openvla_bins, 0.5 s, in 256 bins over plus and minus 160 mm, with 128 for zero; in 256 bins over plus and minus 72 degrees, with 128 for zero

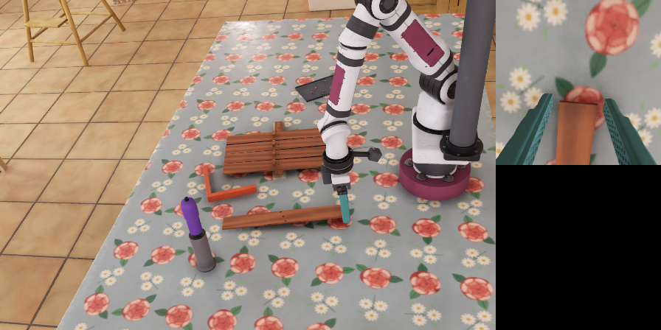R 236 104 1278, 22 75 63, -6 65 -76, 54. Camera 959, -14 -76 -64

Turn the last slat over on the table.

128 128 128 128 128 128 55
